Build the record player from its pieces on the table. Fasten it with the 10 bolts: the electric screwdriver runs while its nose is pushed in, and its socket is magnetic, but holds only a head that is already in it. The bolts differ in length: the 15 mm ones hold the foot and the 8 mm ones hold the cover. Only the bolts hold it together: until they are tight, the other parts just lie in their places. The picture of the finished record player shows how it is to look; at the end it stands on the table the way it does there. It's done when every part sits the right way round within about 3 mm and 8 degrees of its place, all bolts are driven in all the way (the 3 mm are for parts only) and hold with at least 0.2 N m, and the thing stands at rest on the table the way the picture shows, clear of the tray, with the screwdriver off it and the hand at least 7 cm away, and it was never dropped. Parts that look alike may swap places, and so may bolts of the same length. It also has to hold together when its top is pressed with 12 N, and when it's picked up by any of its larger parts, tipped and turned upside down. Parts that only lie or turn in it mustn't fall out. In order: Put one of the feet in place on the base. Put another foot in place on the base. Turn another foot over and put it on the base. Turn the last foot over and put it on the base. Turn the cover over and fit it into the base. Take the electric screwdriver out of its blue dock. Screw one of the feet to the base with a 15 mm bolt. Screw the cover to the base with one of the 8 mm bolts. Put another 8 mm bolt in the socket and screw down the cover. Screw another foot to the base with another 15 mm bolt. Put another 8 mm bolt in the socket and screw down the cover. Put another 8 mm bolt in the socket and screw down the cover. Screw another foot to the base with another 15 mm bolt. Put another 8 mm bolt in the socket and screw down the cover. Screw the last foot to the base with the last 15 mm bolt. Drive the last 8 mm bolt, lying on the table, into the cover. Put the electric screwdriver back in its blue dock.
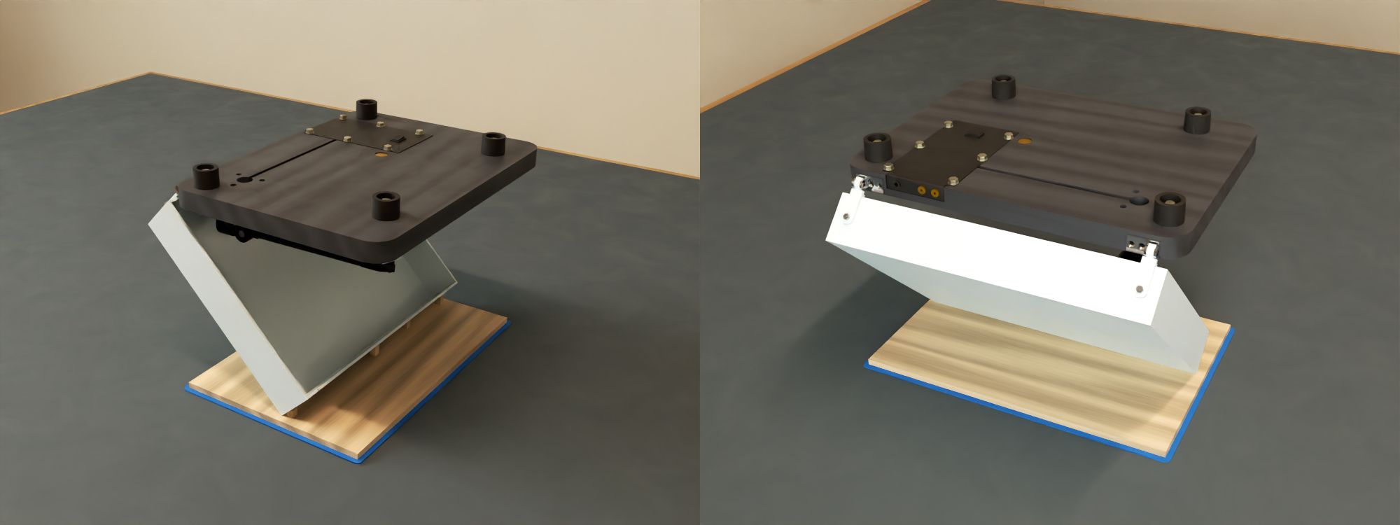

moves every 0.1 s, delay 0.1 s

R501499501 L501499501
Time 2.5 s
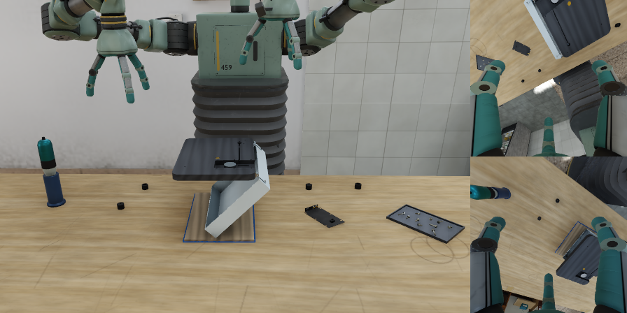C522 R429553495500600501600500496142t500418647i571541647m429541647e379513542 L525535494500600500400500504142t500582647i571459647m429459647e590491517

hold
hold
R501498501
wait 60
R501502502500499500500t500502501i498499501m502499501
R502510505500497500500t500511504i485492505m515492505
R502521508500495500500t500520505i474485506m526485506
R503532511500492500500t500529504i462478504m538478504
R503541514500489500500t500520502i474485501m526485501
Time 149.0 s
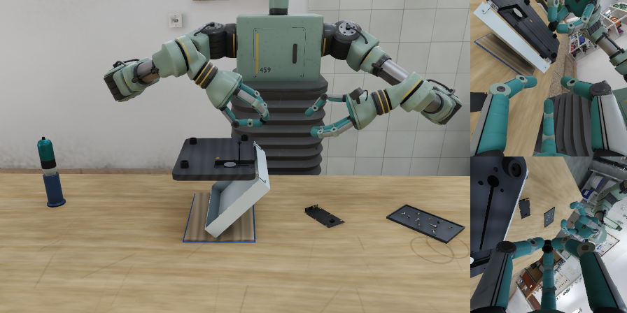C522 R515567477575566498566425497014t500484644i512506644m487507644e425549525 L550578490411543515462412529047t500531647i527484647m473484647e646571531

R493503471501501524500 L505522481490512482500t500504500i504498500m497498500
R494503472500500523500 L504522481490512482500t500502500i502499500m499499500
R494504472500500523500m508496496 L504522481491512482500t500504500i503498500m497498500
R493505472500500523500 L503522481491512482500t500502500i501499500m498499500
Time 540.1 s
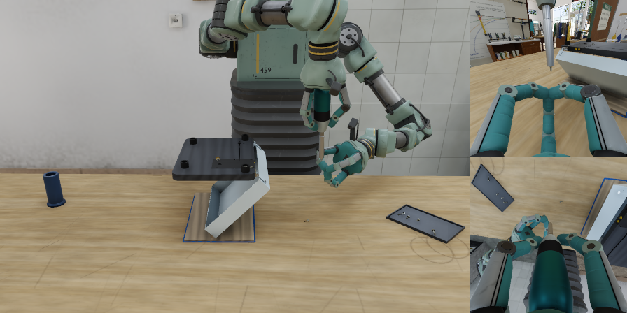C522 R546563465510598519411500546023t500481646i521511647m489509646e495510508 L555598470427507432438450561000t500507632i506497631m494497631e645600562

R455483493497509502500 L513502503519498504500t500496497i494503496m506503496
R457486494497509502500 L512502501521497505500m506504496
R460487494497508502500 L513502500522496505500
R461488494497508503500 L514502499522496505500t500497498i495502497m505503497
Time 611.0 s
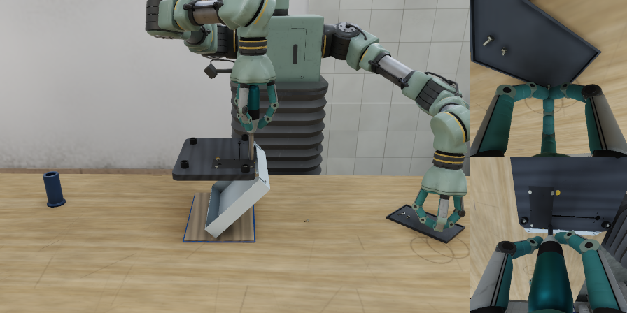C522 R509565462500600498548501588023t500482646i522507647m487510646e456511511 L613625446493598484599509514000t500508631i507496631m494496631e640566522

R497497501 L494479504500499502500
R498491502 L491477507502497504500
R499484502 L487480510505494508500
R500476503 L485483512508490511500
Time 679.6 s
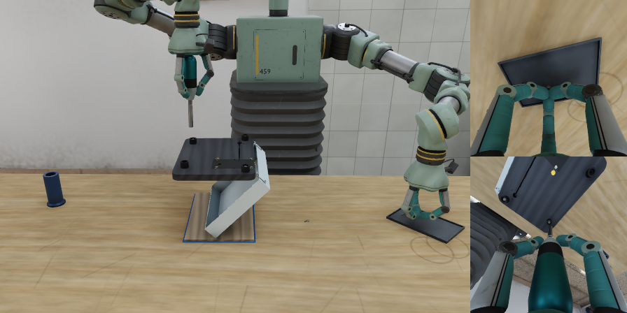C522 R472553493500600500401500487023t500483646i519511646m484509646e419499539 L610625460499600500584501445000t500508631i507496631m494496631e644558522

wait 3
Rt501527483
Rt501527483
Rt501527484
Rt501527484
Rt501527484
Rt501527484
Rt501527484i468482477
Rt501527484
Rt501526483
Rt501526484i469481477
R502498501t501526484m530482476 L499496501
R511499501500498500500t501526484 L498489502
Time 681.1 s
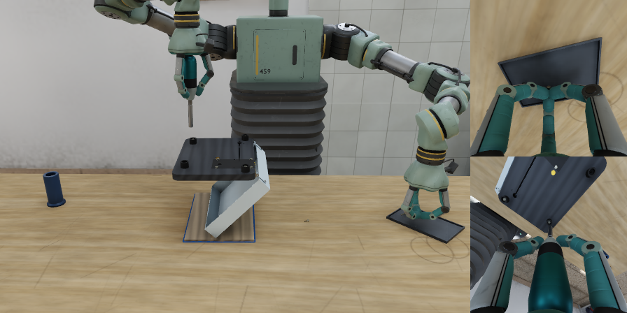C522 R472553493500600500401500487023t500483646i519512646m484509646e419499539 L610625460499600500584501445000t500508631i507496631m494496631e644558522

R522499500500496500500t501526484 L496481503500499501500
R538500499500493500500t501526484 L493477504502497502500
R550501497499491500500t501526484 L490479505505493504500
R560503497500489499500t501526484 L488483506508489506500
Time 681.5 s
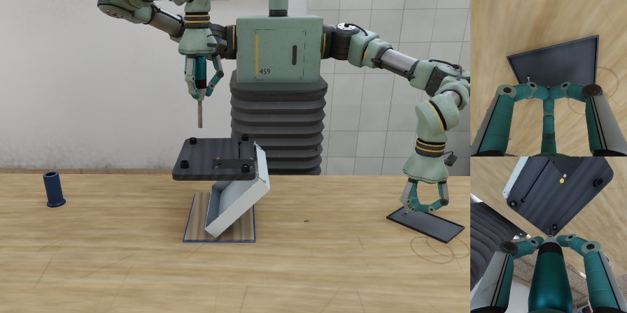C522 R482554492500600500402500481023t500483646i519512646m484509646e425498533 L607619461497600502585504448000t500508631i507496631m494496631e645555521

R561503497500489499500 L487487507510485507500
R552502498500491499500 L486490508512483508500
R539500499499493499500 L484491509513483508500
R530500500499494499500 L483491509513483507500
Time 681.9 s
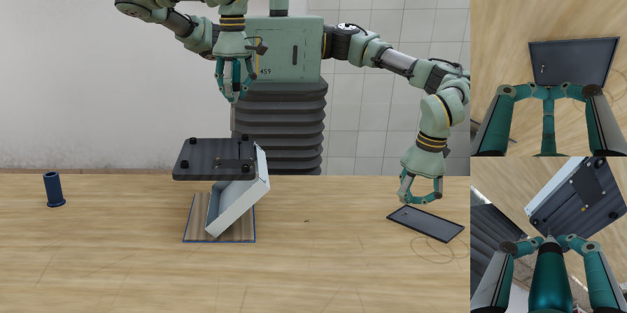C522 R501555491500600500405500470023t500483646i519512646m484509646e438498523 L603615463486598514592518466000t500508631i507496631m494496631e642555519

R526500501500495499500t501526484 L480491509513483506500
R526500501500495500500t501526484 L480492510514484506500
R526499500500495500500t501526484 L480493510514484506500
R527499500500495500500t501526484 L481493510515484505500
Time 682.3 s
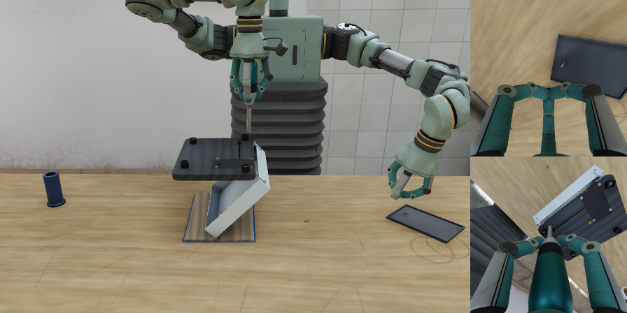C522 R512556491500600500407500463023t500483646i519512646m484509646e446498519 L595613467474593527595530491000t500508631i507496631m494496631e638555517

R527499500500495499500t501526484 L481493510515484504500
R527499501500495499500t501526484i469480477 L481492510516484504500
R526499500499495499500t501526484 L480492510516485504500
R526500500499495500500t501526484 L481492510517485503500
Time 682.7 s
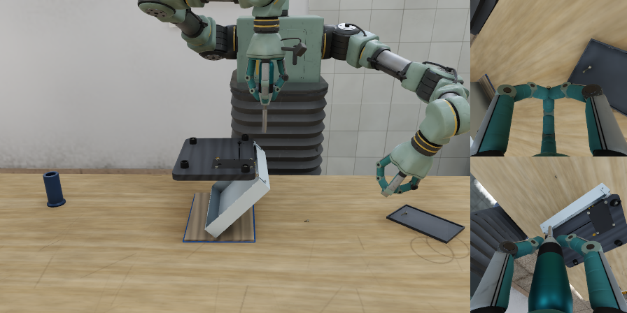C522 R521556490501600500410501457023t500483646i519512646m484509646e454497516 L588610470463585538593533515000t500508631i507496631m494496631e634557515

R526500499499495500500t501526484 L480492510517486503500
R526500499500495500500t501526484 L481492510518486502500
R526500499500495499500t501526484 L480492510518487502500
R526500500500495499500t501526484 L480493510518487501500
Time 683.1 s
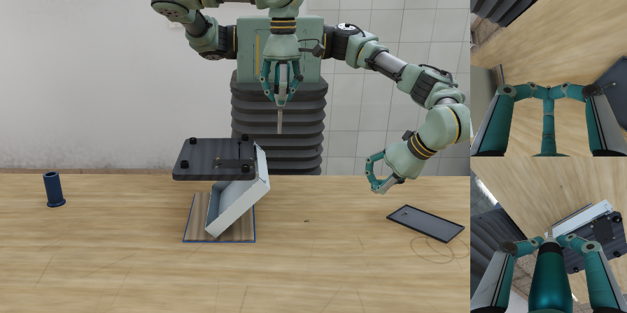C522 R530557489501600500412501453023t500483646i519511646m484509646e463498514 L582608473455576547589531535000t500508631i507496631m494496631e630558513

R526500500500495499500t501526484 L480493511519487501500
R525500500500495500500t501526484 L480493511519488500500
R524501500499495500500t501526484 L480493511520489500500
R522501500499495500500t501526484 L480492511520489500500
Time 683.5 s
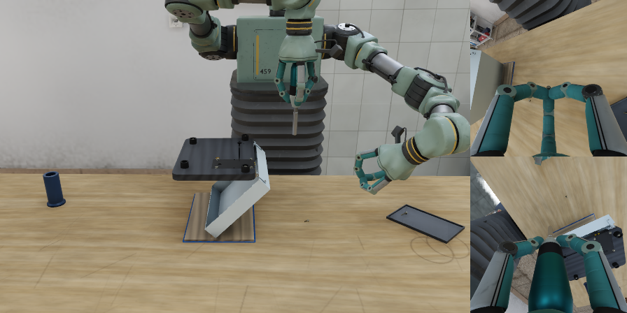C522 R539558489501600501415501447023t500483646i519511646m484509646e472498512 L575606476447563556582521553000t500508631i507496631m494496631e625561511

R520502500499495499500t501526484 L480493511520489499500
R517502500500496499500t501526484 L480492511520490499500
R515503501500496499500t501526484 L480493511520491499500
R513503501500497500500t501526484 L480493512521492499500
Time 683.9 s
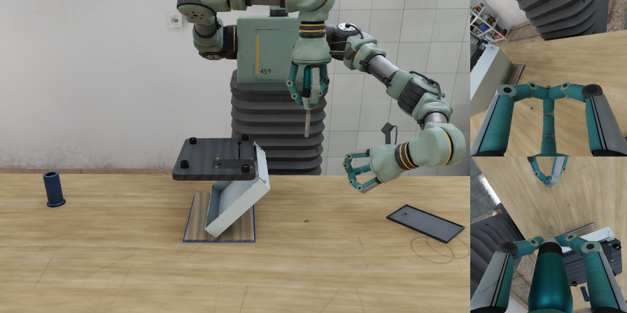C522 R545559488502600500418501443023t500483646i519511646m484509646e478499511 L569603479440549563575506566000t500508631i507496631m494496631e621564510

R512503501500497500500t501526484 L480493512521493498500
R509504501t501526484 L480493512521493498500
R507505501t501526484 L479492512522494498500
R505506501t501526484 L479493512522494498500
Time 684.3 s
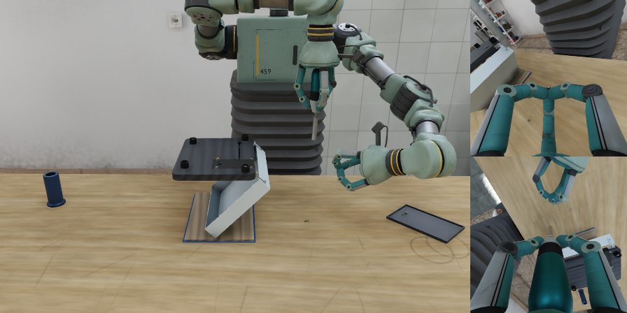C522 R549561488501600501419501441023t500483646i519511646m484509646e482500511 L562601483435533568569486572000t500508631i507496631m494496631e616567510

R505506501500499500500t501526484 L478493512522495497500
R504506501t501526484 L479493512522496497500
R504506501t501526484 L480493513522497497500
R502506501t501526484 L481493512520498498500
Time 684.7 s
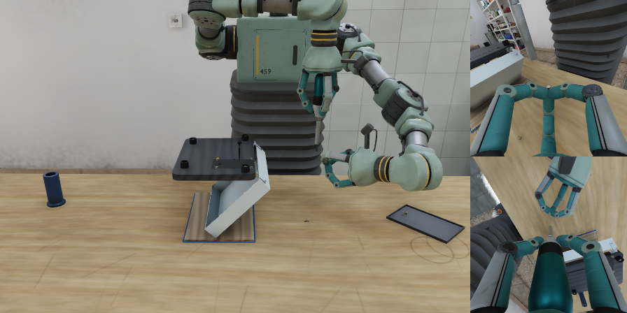C522 R552565488501600501420501440023t500483646i519511646m484509646e484502510 L554599486432515572564463567000t500508631i507496631m494496631e611571510

R500506501t501526484 L483494511518498498500
R499506501t501526484 L489495508
R499506502499499499500t501526484 L494496506506499499500
Rt501526484
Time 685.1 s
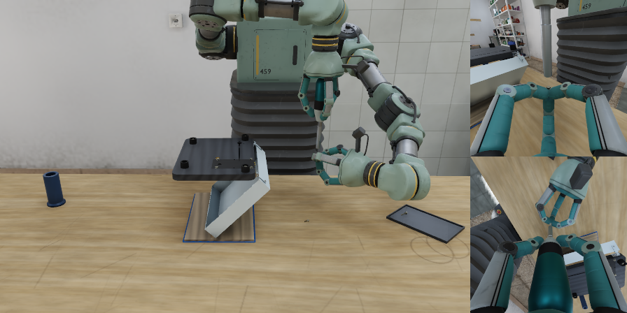C522 R552567488501600500420501440023t500483646i519511646m484509646e484504509 L551597488432506573562454563000t500508631i507496631m494496631e608574511

Rt501526484
R499498502500500500500t501526484
Rt501526484
R499498501t501526484
R499498501t501526484
Rt501526484
Rt501526484
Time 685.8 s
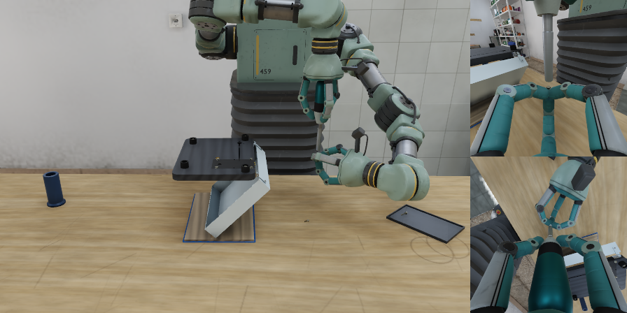C522 R552568488502600500420501439023t500483646i519511646m484509646e484505509 L551598488431506573562453563000t500508631i507496631m494496631e608574511

Rt501526484
Rt501526484m531483477
Rt501526484
Rt501526484
Rt501526484
Rt501526484
Rt501526484
Rt501526484
Rt501526484
Rt501526484
Rt501526484
Rt501526484
Rt501526484
Rt501526484
Rt501526484
Rt501526484
Rt501526484
Rt501526484
Rt501526484
Rt501526484
Rt501526484
Rt501526484
Rt501526484
Rt501526484
Rt501526484m530482477
Rt501526484
R499498501500501500500t501526484
R499499501500506500500t501526484
R499500501500512500500t501526484
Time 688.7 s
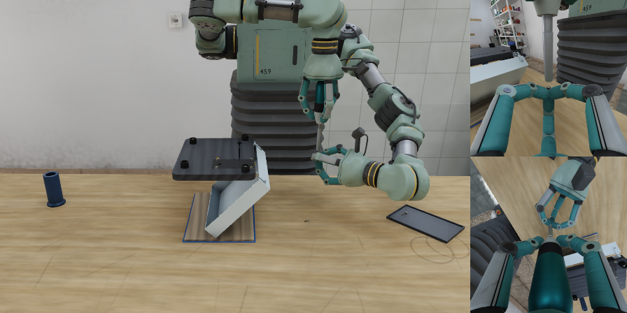C522 R552568488502600500420501440023t500483646i519511646m484509646e484505509 L551598488431506573562453563000t500508631i507496631m494496631e608574511

R499500501500517500500t501526484
R499500501500519499500t501526484
R499500501500519499500t501526484
R499501500500519499500t501526484
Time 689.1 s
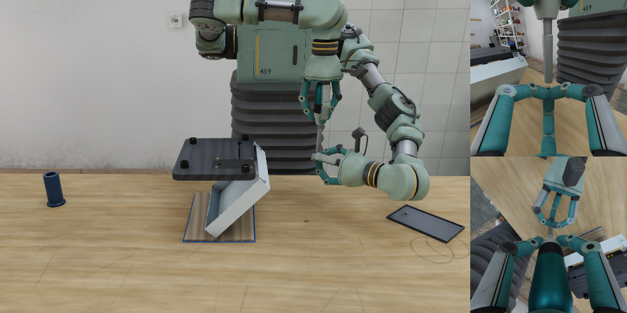C522 R552569488502600500410502457023t500483646i519511646m484509646e484506509 L551598488431506573562453563000t500508631i507496631m494496631e608574511

R499500501500518499500t501526484
R499500501500517499500t501526484
R499500501500516500500t501526484
R499501501499515500500t501526484
